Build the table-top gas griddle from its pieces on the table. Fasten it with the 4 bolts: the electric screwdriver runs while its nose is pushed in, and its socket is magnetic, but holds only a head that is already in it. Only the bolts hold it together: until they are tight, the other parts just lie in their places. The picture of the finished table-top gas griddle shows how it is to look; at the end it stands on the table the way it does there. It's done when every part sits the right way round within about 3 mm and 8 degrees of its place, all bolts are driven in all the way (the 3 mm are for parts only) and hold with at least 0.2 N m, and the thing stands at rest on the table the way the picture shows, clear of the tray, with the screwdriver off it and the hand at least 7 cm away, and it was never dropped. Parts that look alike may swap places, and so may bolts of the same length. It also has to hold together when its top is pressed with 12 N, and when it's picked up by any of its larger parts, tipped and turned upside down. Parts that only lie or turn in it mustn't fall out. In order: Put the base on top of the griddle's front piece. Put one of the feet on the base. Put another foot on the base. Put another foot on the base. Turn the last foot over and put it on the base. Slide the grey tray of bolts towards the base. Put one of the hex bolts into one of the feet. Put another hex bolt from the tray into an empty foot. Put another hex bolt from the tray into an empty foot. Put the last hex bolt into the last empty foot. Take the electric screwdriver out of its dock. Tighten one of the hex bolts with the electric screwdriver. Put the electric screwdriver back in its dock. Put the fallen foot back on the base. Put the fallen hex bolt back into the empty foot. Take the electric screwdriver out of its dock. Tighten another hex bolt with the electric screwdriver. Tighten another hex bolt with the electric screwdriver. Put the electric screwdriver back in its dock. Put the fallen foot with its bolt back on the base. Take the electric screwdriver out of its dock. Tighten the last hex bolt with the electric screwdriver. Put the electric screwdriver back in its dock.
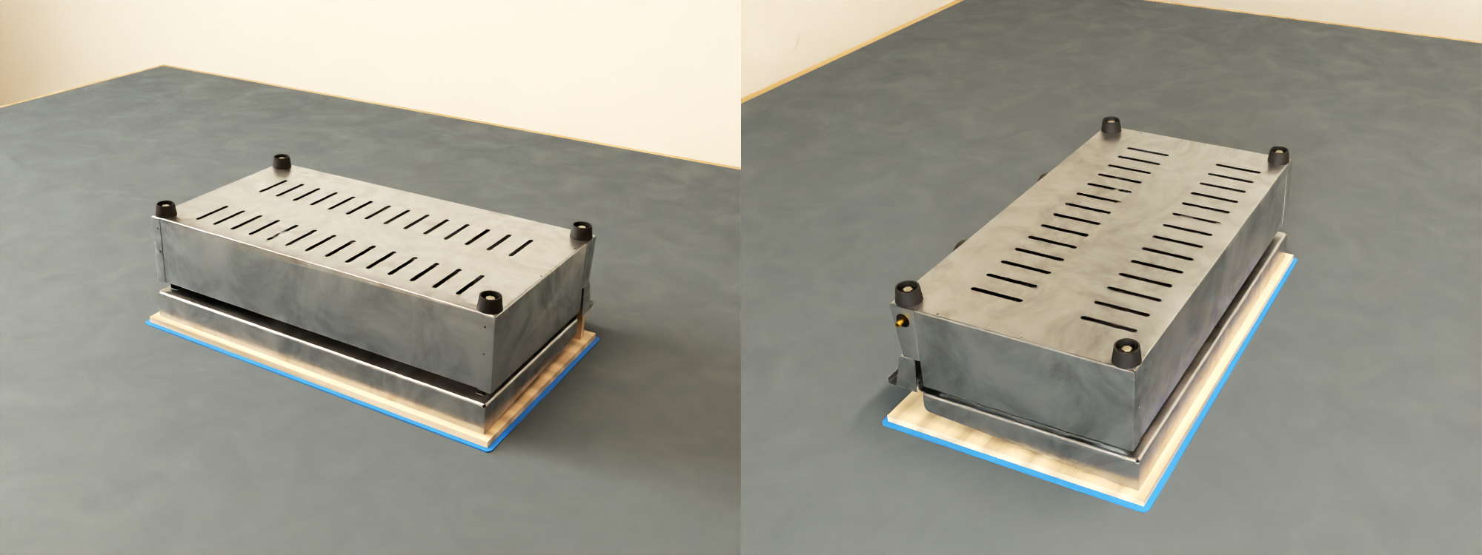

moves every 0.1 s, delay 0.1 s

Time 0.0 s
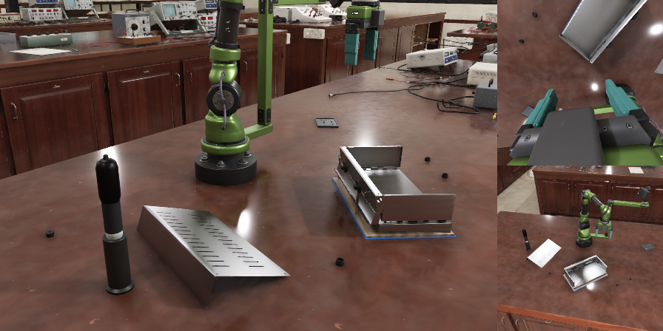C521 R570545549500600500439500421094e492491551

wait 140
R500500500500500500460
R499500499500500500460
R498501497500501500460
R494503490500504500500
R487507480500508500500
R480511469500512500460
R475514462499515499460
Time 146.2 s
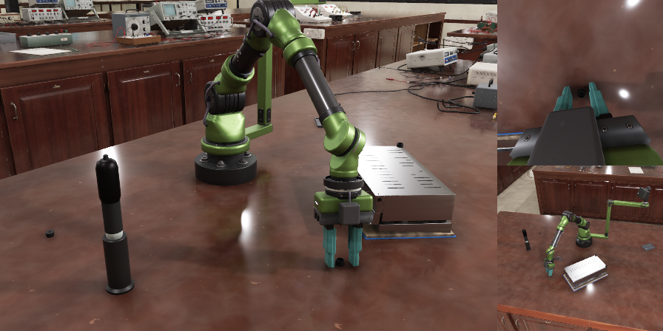C521 R544621438502599483401500487035e513517501

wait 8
R500500500500500500497
hold
hold
R500500500500500500497
hold
R500500500500500500497
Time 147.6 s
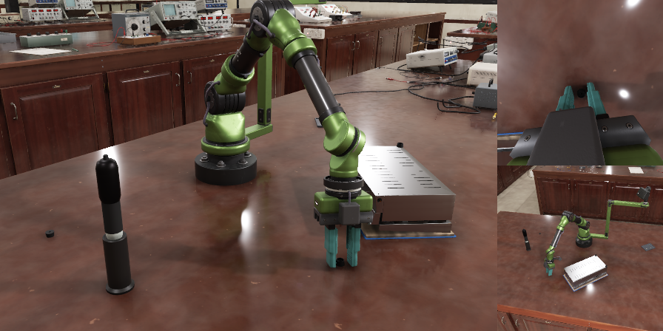C521 R544621438502599483401500487028e513516501

hold
R500500500500500500497
hold
R500500500500500500497
hold
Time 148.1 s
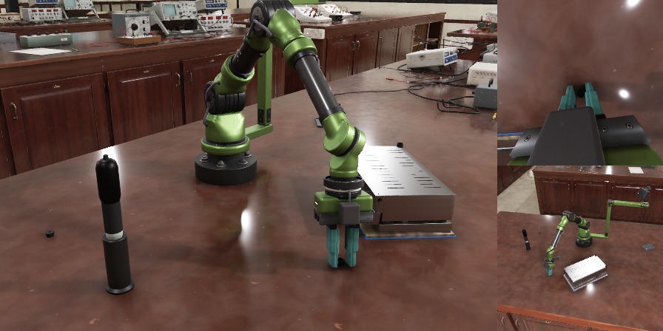C521 R544621438502599483401500487019e513516501

R500500500500500500497
hold
R500500500500500500497
hold
R500500500500500500497
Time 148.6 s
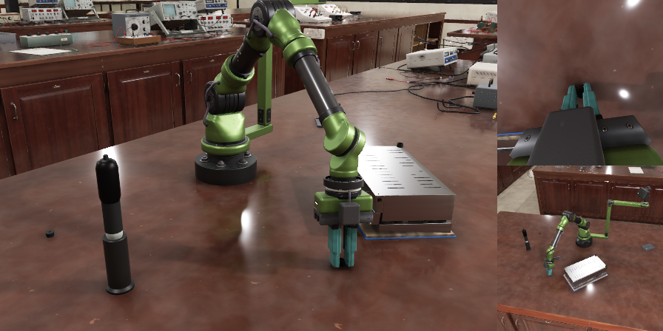C521 R544621438502599483401500487016e513516501

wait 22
R500499500
R500498500
R502492501
R506485502501500500500
R517480505503500500500
R529478509506500500500
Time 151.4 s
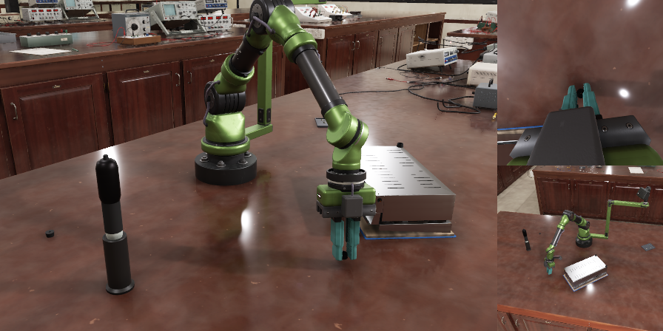C521 R547616439502599485401500488016e513515503

R538477513507499501500
R543478516507500501500
R545479518505500501500
R545479519504500500500
R545479520502500500500
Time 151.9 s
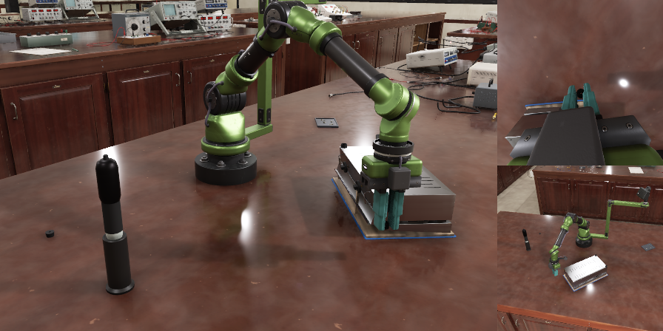C521 R570604447501600495401500487016e522518505

R544479521500500500500
R544479523497500500500
R543480524495500499500
R541480524494500499500
R539481524494500499500
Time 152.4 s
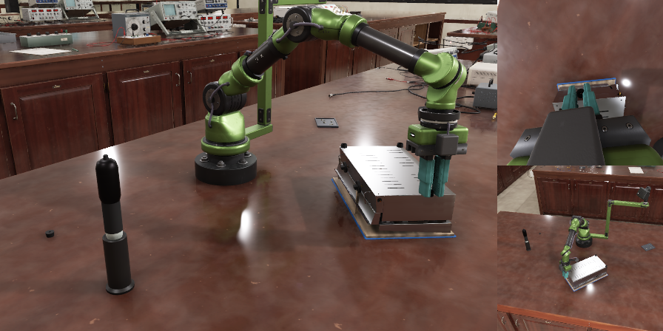C521 R593593460501599490401500487016e532520513

R531489520494500499500
R522499515495500499500
R512505508
R505506504
R501504501
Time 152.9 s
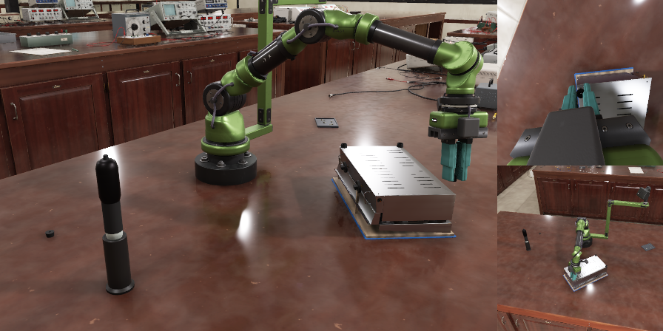C521 R603591467502599483401500487016e537522518

hold
hold
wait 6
R500501500
R500502500
R499507500
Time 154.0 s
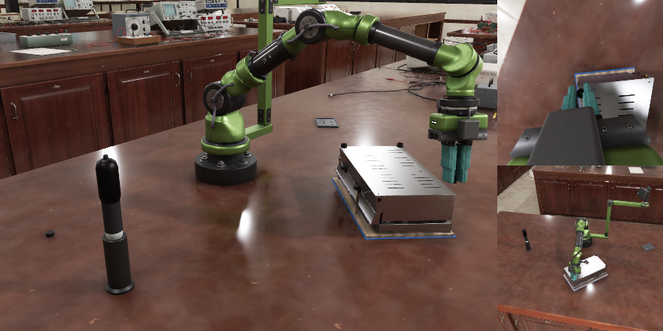C521 R603592467502599483401500487016e537522518

R499512500e499501496
R500513500
R500510500
R500506500
hold
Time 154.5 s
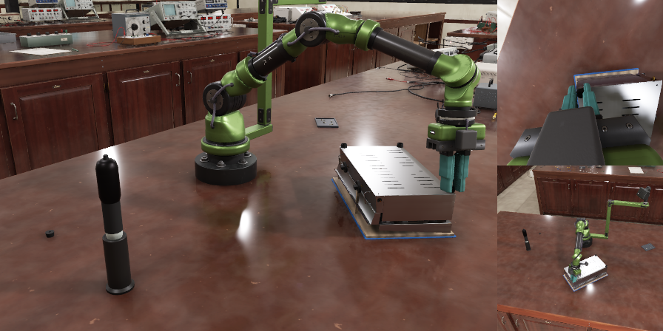C521 R603597467502599483401500487016e538523517

R500501500
R500501500500500500511
hold
hold
hold
hold
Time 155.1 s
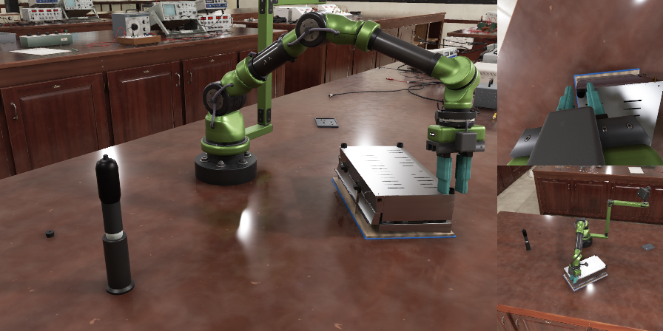C521 R603598467502599483401500487027e538523517

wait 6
R500499500
R500498500500500500508
R500493500
R500487500
R500484500
R500486500
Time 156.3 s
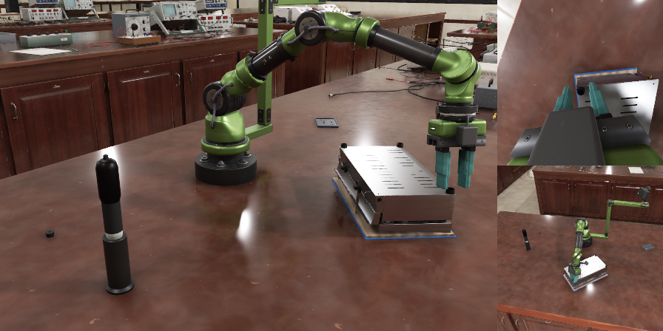C521 R603593467502599483401500487035e537522518

R500492500
hold
hold
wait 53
R499500500
R495499500500501500500
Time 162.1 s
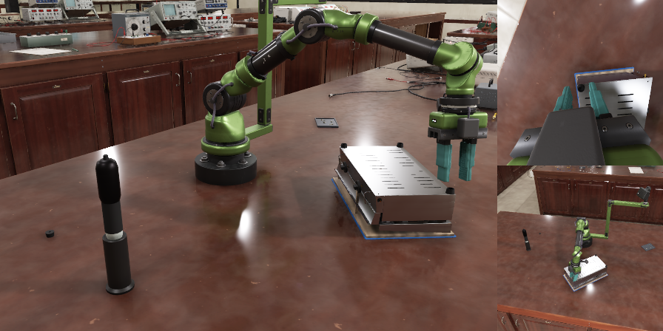C521 R603591467502599483401500487035e537521518

R484498500500504500500
R471496500500507500500
R458494499500509500500
R450493498500511500500
R446493498500512500500
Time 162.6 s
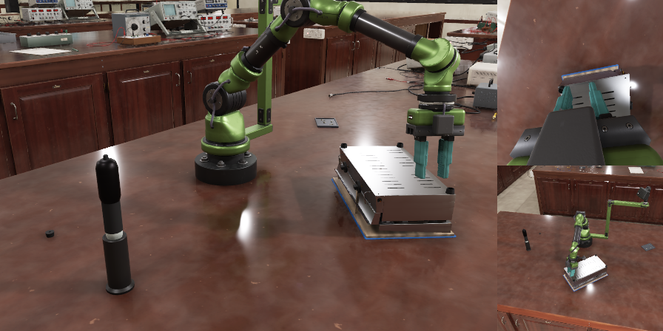C521 R586589466500598483400501500035e526510521

R446494500500512500500
R446495500500512501500
R445496499500512501500
R445496498500512501500
R446497499501512500500
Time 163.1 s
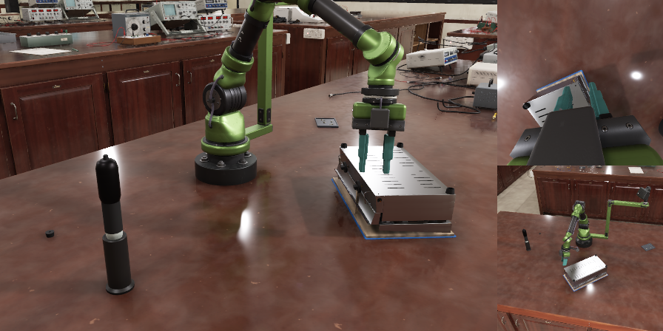C521 R556586466497598482402501522035e510498528

R446498499501512500500
R446498499500512501500
R445498499500512501500
R445499499500512501500
R446500499500512500500
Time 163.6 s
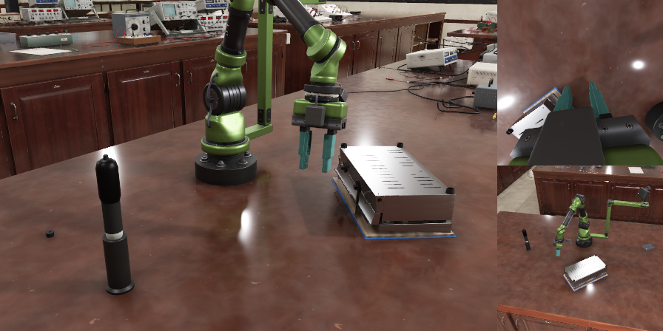C521 R527585465493598484410501543035e498493535

R447501499500512500500
R447502499500512501500
R447503500501512501500
R446503500501512500500
R446503499500512500500
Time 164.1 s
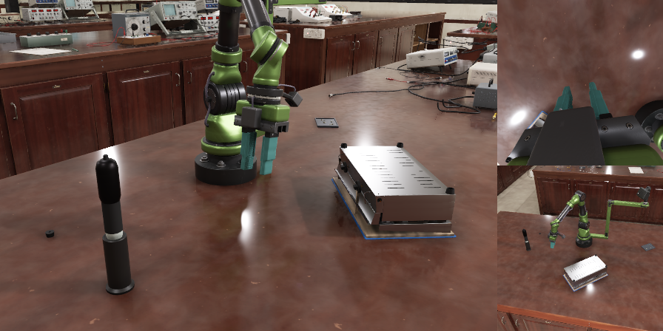C521 R499586465490599487422500562035e490492539

R446504499500511501500
R446505499500511501500
R446506499500512500500
R447506499500512500500
R447506498500512501500
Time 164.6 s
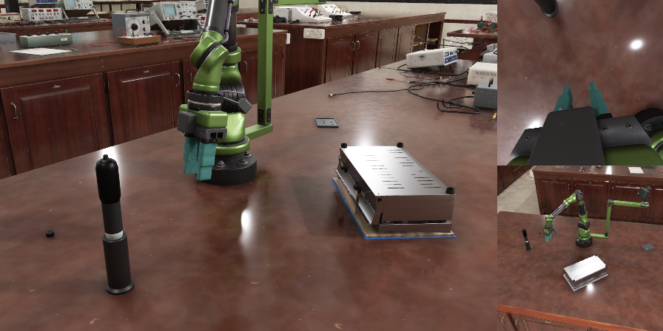C521 R470589464487599489437500577035e487492536

R446506498500512501500
R446507498500512500500
R447508498500512500500
R448509500500512501500
R448510501499511501500
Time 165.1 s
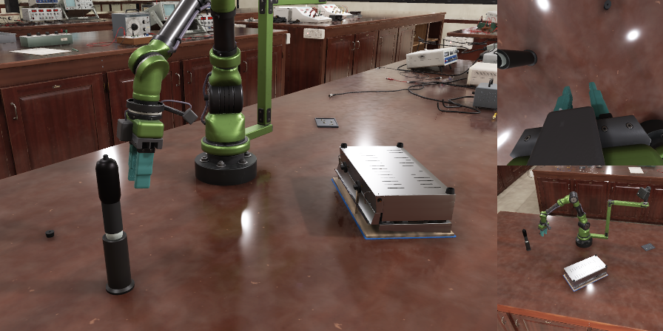C521 R441593463485599493456500590035e485496524

R447510500499511501500
R448511500500512500500
R448512500500512500500e486520466
R448512500500511500500e489525462
R451513499500510501500e489529462
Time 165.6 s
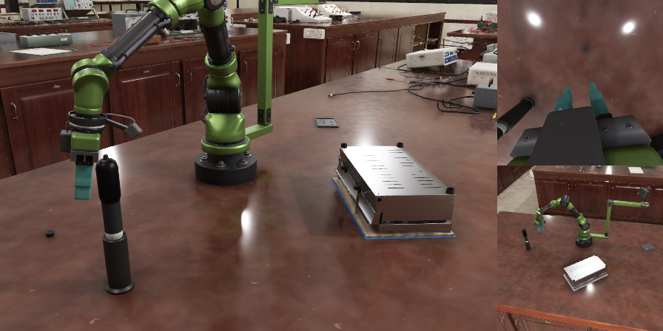C521 R413599463484599496476500597035e477505506

R454515499500510501500e487531465
R466516499499508501500e489528472
R480516499499505500500e493522480
R491512499
R497507500e501507493
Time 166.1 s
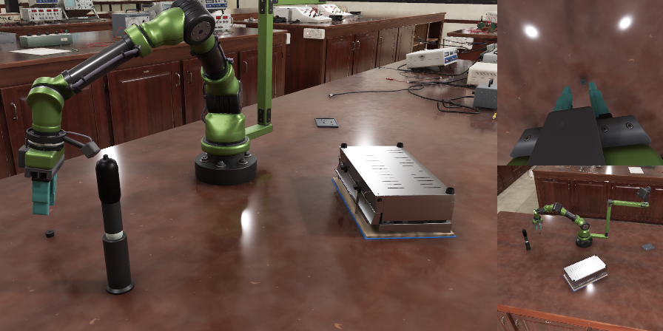C521 R398607463483599498487500599035e472518493

hold
hold
hold
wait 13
R501501500
R502504501e505505495
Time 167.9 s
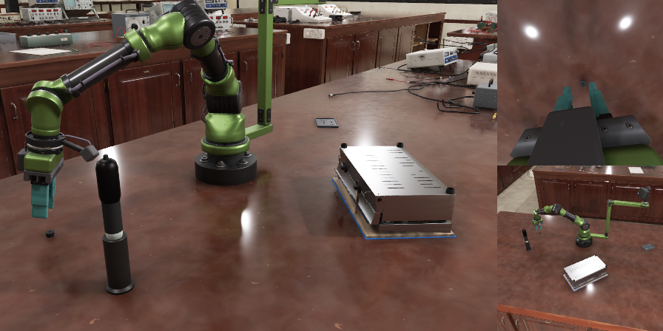C521 R398608462483599497487500599035e472519493

R503511502e508510491
R505518503e508512489
R506522504e507513490
R506522503
R504519502
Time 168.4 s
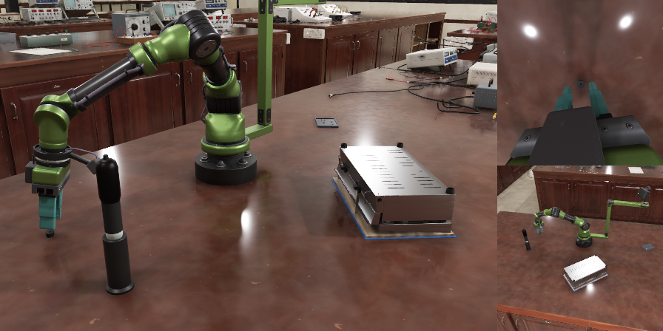C521 R400617464483599497487500599035e476525488

R502514502
R501508500
R500504500
hold
hold
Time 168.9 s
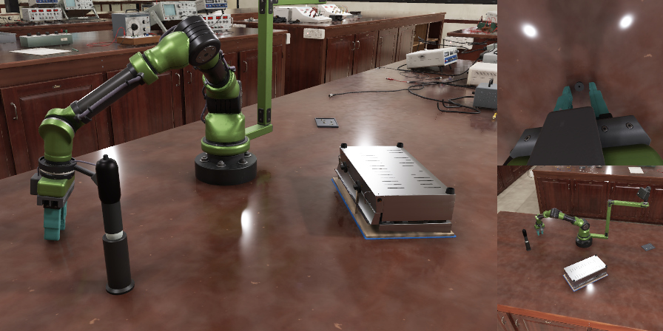C521 R401621464483599498487500599035e475526487

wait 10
R500501500500500500497
hold
R500500500
hold
R500500500500500500497
hold
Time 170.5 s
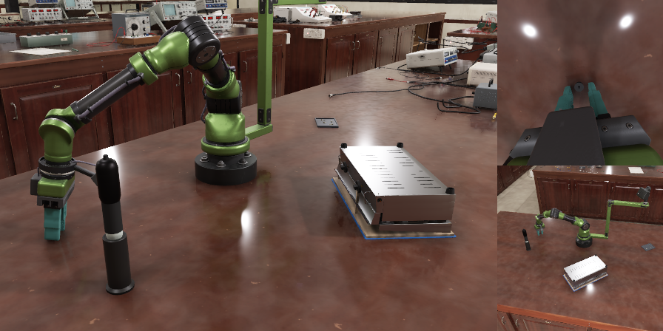C521 R401621464483599498487500599029e475526487

R500500500500500500497
hold
R500500500500500500497
hold
R500500500500500500497
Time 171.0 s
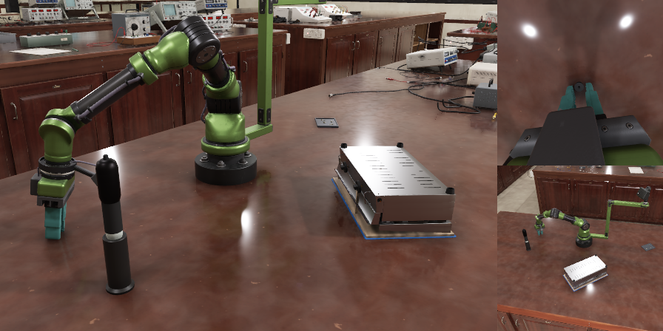C521 R401621464483599498487500599023e475526487

hold
R500500500500500500497
hold
R500500500500500500497
hold
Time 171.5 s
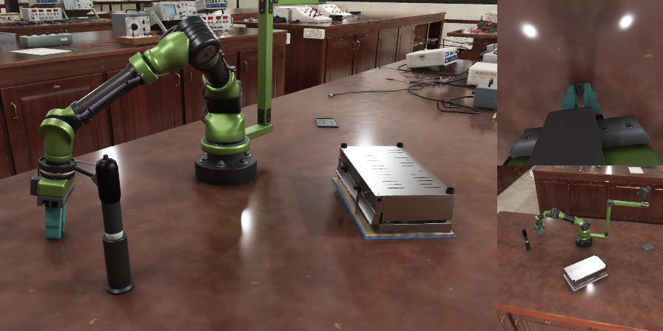C521 R401621464483599498487500599016e475526487

R500500500500500500497
hold
R500500500500500500497
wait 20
R500499500
R501495500
R504489500
R513485500501499498500
R527486500501497494500
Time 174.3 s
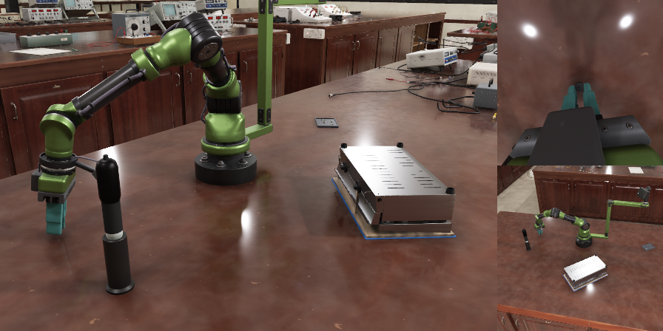C521 R403617464484599498487500599016e477524488

R540488501501496491500
R549490501502496489500
R554492500503496488500
R557493500503495488500
R557492501503495488500
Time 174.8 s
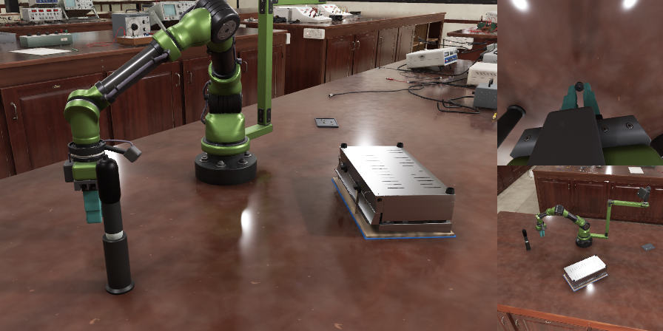C521 R429612465503600501479500598016e487515495

R557492501503495488500
R557492501503496488500e516489513
R557491501503496488500
R556490501504495488500
R556490501504495488500
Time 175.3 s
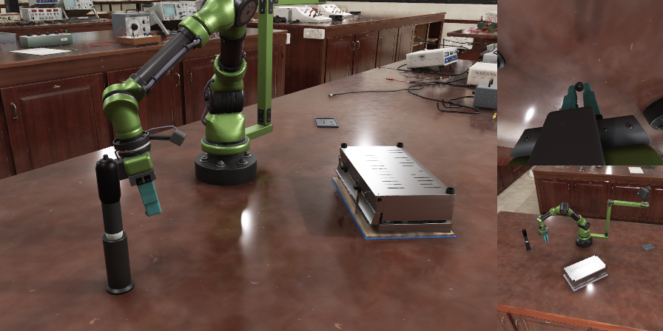C521 R459607466523597507471500596016e495508503

R556491501504495488500
R555492502504495488500
R555492502504496488500
R555491502504496488500
R555490502505495488500
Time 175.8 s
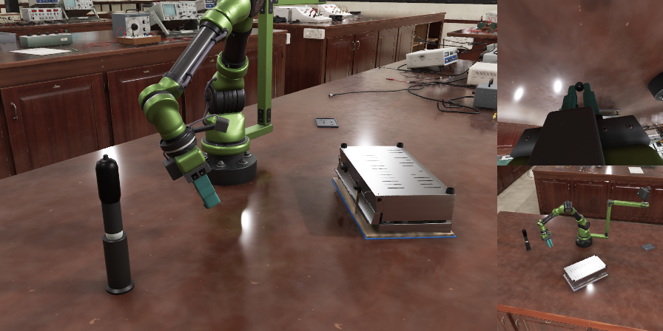C521 R489603467542589517463500593016e499505509

R555489502505495489500
R556489501505495489500
R556490501505496489500
R555490502505496489500
R554490502505495489500e513506497
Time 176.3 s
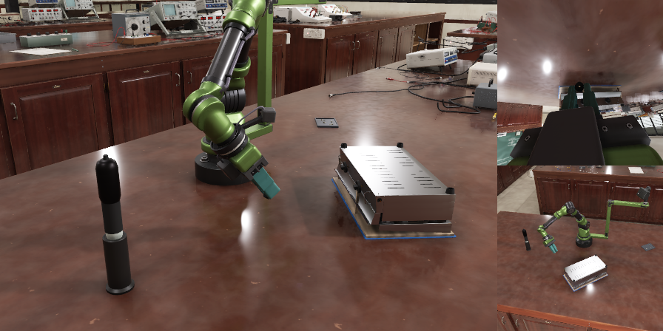C521 R518597468557577529455500589016e504505510

R554489502505495489500
R555489502506496489500
R555490503506496489500
R554490503506496489500
R553489503506495489500
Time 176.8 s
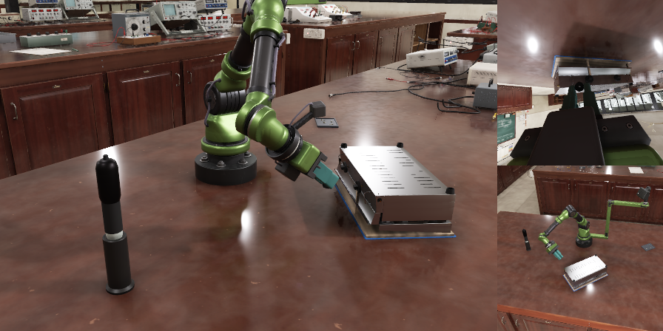C521 R547591469567561542447500585016e511510507

R553489502507495490500
R551490502507496490500
R548492502506497490500
R540497501505497492500
R527505500503498495500
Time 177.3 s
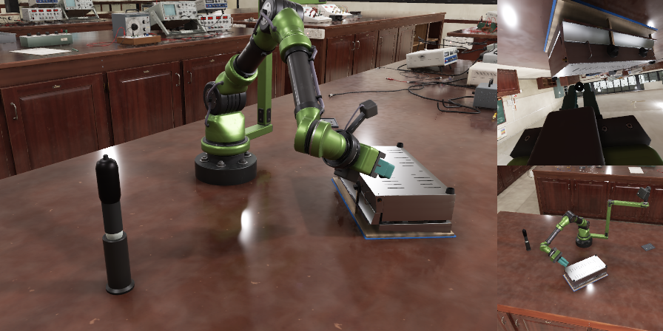C521 R573587471572543554440500580016e519518502

R514509500502499497500
R505507499
hold
R499501500
hold
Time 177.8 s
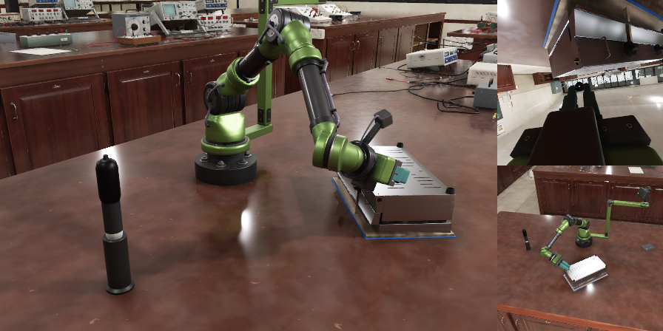C521 R577590471573540556439500579016e520522500

hold
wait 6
R501501500
R501504500
R500507500
R499509500
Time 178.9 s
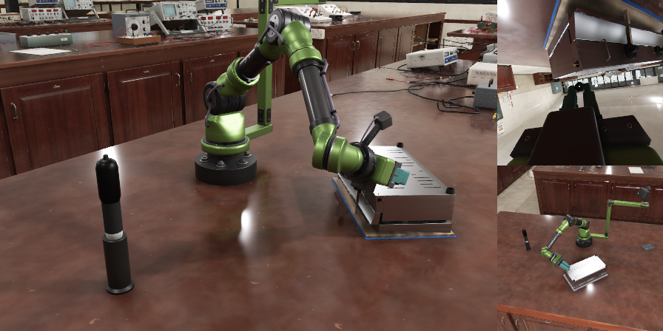C521 R577591471573540556439500579016e521522500

R500509501
R500507501
hold
R500501499
R500500499500500500509
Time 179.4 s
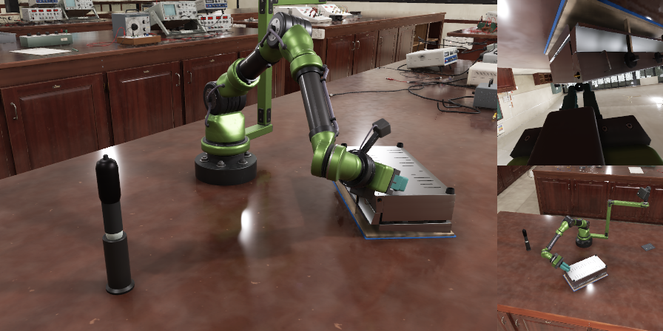C521 R577594471573540556439500579016e521524499

R500500500
hold
hold
hold
hold
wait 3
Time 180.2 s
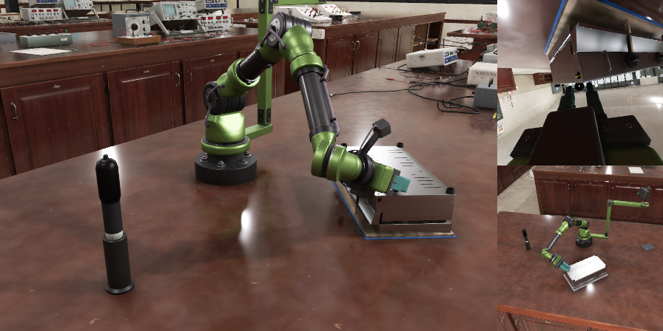C521 R577594471573540556439500579025e521524499

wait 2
R500500500499500501500
hold
R500500500497500503500
R501501501495500507500
R502501501492500511500e512490519
